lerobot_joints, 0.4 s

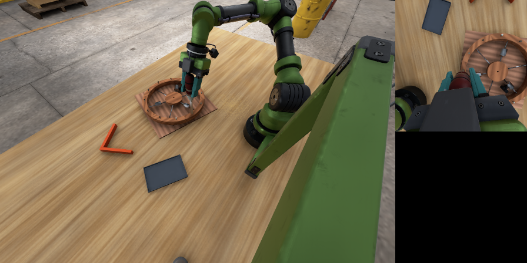R joints 59 67 110 122 -78 88 -49, 304 129 174, -1 36 -93, 100 0 -1, 39. Camera 23 444 534, 34 -44 -83, -79 -61 0
{"j1.pos": 58.6, "j2.pos": 67.0, "j3.pos": 109.8, "j4.pos": 121.9, "j5.pos": -77.6, "j6.pos": 88.0, "j7.pos": -48.5, "grip.pos": 42}

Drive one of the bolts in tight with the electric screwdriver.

{"j1.pos": 58.6, "j2.pos": 67.5, "j3.pos": 109.0, "j4.pos": 122.7, "j5.pos": -78.2, "j6.pos": 87.1, "j7.pos": -47.9, "grip.pos": 31}
